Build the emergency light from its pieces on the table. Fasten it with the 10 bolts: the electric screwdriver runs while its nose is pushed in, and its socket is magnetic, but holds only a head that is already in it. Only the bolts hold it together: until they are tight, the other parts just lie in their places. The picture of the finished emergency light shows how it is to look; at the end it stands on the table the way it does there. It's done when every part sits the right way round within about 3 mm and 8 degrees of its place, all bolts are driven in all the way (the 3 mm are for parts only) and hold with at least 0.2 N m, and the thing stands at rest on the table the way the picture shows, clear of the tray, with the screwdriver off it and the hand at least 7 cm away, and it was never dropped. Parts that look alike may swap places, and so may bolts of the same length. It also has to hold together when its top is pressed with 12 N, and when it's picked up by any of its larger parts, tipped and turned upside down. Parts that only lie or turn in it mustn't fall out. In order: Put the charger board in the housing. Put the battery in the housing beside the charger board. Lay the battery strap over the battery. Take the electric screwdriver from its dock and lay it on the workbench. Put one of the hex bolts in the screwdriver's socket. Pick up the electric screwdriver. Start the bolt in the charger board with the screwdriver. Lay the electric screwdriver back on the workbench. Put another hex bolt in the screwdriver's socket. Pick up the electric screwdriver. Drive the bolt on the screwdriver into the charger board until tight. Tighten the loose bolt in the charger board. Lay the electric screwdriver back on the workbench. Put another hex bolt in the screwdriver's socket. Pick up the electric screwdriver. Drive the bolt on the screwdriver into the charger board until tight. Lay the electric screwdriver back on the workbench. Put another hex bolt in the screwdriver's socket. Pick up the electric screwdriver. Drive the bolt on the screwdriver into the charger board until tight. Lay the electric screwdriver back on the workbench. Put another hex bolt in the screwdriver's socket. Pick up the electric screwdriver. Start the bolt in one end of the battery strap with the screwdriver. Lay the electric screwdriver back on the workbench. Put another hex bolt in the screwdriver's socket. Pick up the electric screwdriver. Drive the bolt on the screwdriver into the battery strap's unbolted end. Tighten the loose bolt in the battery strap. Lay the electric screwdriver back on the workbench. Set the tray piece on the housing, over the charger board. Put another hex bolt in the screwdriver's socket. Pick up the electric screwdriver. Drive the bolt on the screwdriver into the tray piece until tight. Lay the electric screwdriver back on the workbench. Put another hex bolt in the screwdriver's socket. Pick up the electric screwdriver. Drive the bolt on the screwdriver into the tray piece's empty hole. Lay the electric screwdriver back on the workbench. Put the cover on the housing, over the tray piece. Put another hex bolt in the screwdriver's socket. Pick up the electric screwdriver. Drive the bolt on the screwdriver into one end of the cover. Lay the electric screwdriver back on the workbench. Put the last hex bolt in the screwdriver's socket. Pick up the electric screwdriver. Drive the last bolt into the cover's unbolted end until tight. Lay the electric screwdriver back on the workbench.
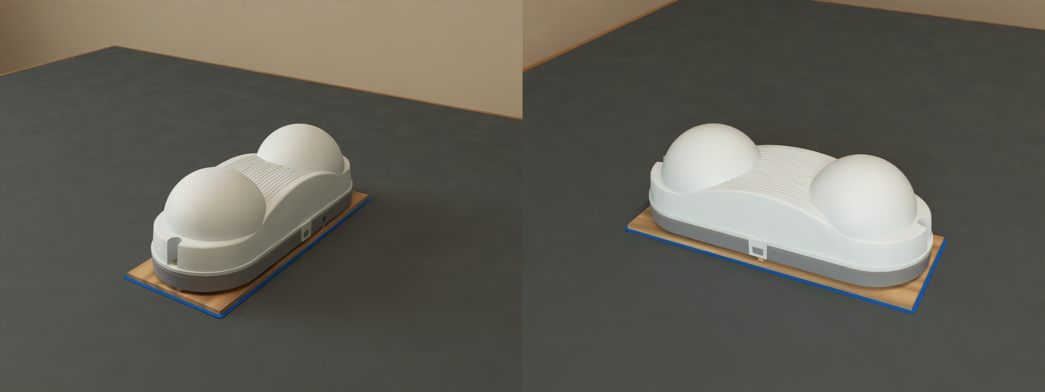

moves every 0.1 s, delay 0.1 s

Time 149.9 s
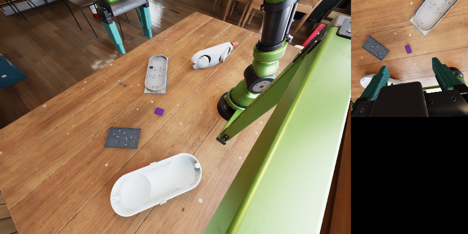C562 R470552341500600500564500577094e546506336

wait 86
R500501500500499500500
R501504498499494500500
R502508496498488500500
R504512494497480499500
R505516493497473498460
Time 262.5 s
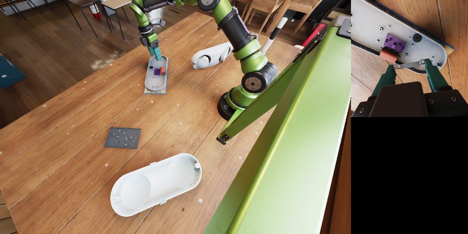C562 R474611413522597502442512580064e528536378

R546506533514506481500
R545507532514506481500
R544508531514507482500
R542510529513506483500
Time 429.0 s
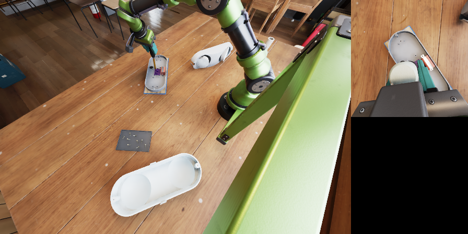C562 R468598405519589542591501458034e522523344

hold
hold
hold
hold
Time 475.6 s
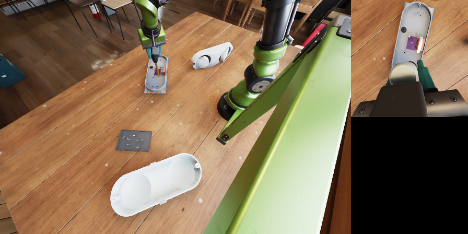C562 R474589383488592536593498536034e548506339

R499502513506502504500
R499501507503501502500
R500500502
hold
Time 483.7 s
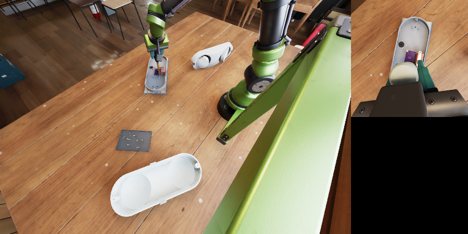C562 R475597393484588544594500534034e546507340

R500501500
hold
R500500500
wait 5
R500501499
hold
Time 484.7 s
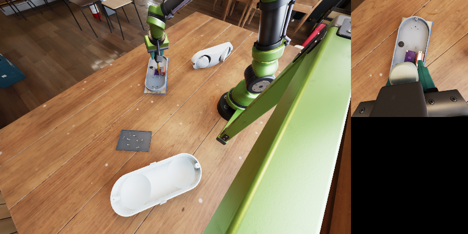C562 R475597393484588544594500534034e545507340

hold
hold
R500502500
hold
hold
R500502500
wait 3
R501503500
hold
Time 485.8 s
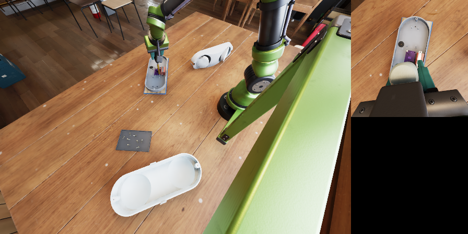C562 R475598393484588545594500534034e545507340

hold
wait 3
R500503500
hold
hold
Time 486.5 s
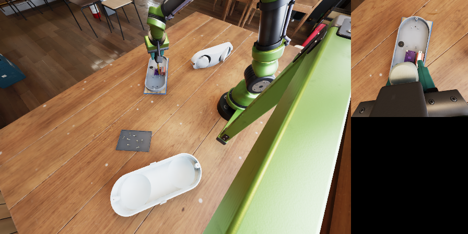C562 R475598393484588545594500534034e545507340

hold
hold
R500502500
hold
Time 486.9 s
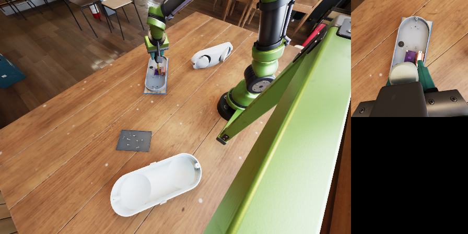C562 R475598393484588545594500534034e545507340

hold
R500502500
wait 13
R500503500
hold
hold
hold
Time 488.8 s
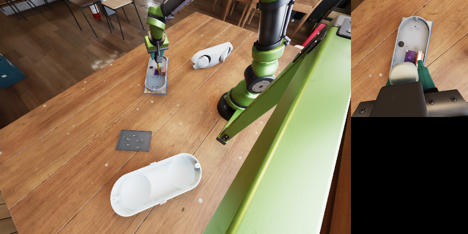C562 R475598393484588545594500534034e545507340

R501503500
hold
hold
R500503500
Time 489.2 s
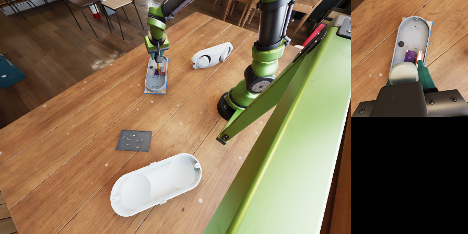C562 R475598393483588545594500534034e545507340

hold
hold
R500503500
hold
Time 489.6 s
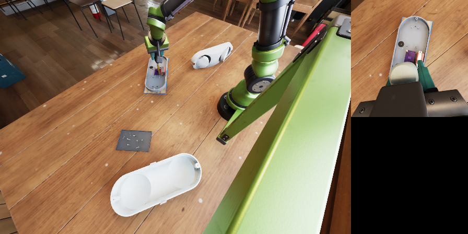C562 R475598393484588545594500534034e545507340

R500503500
hold
hold
hold
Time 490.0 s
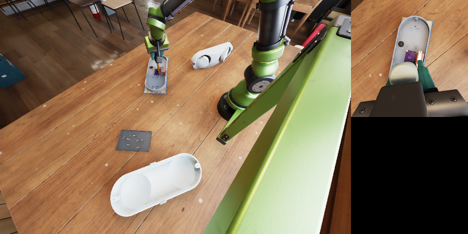C562 R475598393484588545594500534034e545507340

R500502500
R500501500
hold
hold
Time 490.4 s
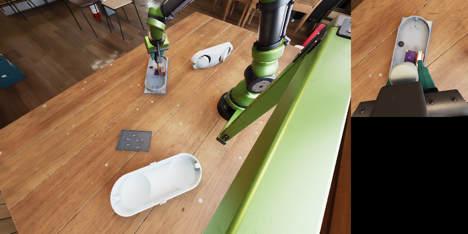C562 R475598393484588545594500534034e545507340

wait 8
R500503500
hold
R500504500
hold
hold
R500504500
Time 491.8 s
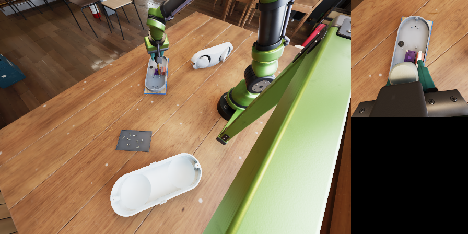C562 R475599393484588545594500534034e545507340

hold
R500504500
hold
R500504500
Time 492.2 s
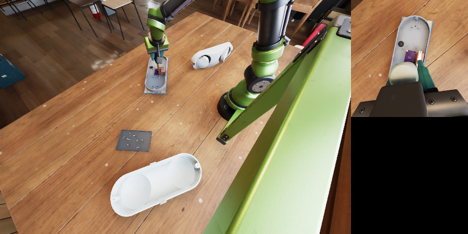C562 R475599393484588545594500534034e544507340

hold
R500504500
hold
R500504500
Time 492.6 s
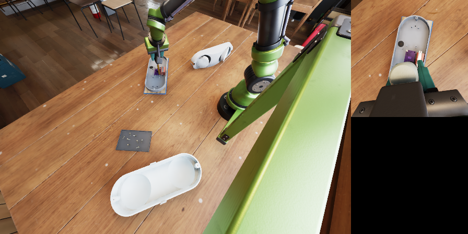C562 R475599393484588545594500534034e544507340

hold
R500504500
hold
R500504500
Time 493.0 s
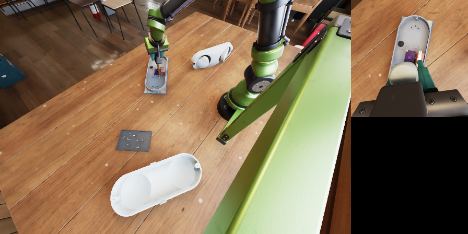C562 R475599393484588545594500534034e544508340

hold
R500504500
hold
hold
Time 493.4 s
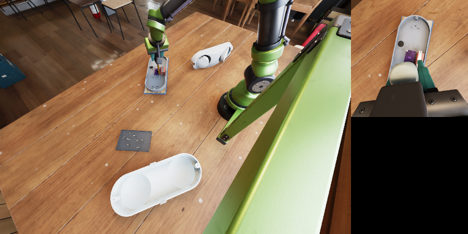C562 R475599393484588545594500535034e544508340

R500504500
hold
hold
R500504500
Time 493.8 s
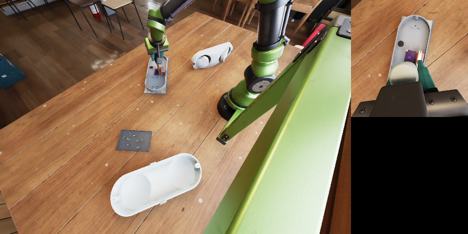C562 R475600393484588545594500534034e544508340

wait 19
R500501500
R500497500
R501493500
R500489501
R499484502
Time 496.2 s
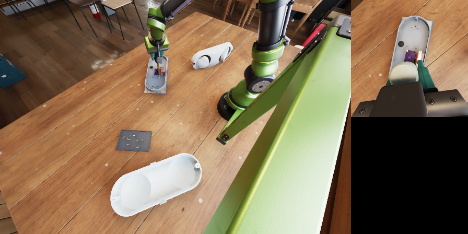C562 R475598393483588545594500534034e545507340

R497484506
R493486512
R490489517
R488493520499500500500
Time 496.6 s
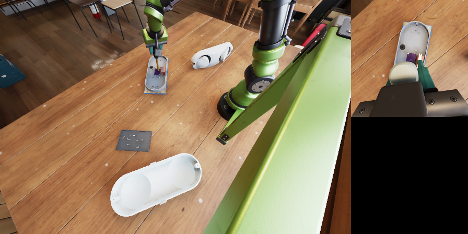C562 R473592396484588544594500534034e546507341

R489496521
R492501516500500501500
R494505510
R497509505
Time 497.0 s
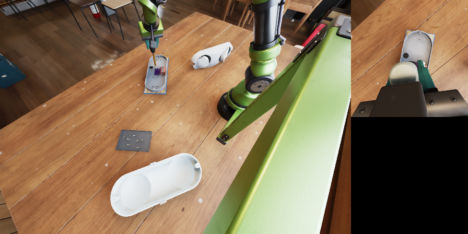C562 R469591404483589543594501534034e541510344

R499510502
R500509500
R500506499
hold
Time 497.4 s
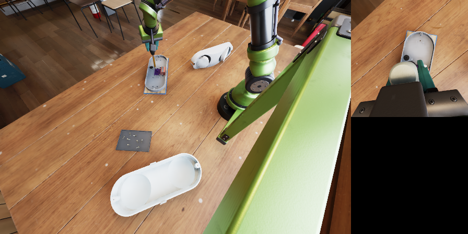C562 R468595405483588544594501534034e539511345

hold
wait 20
R500500500
R500502501
R500503501
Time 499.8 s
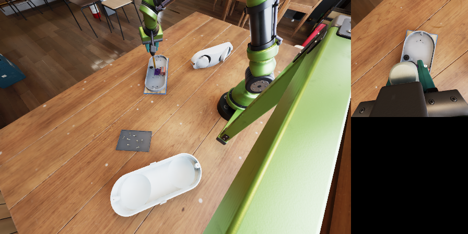C562 R468596405483588544594501534034e539511345

R500503500
R500503500
R500502500
R500502500
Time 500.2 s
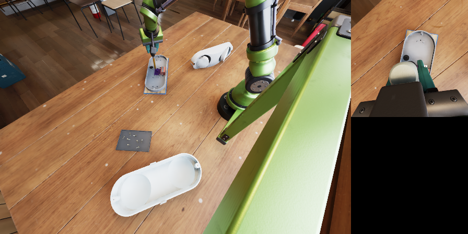C562 R468597405483588544594501534034e538511346

hold
R500503500
hold
hold
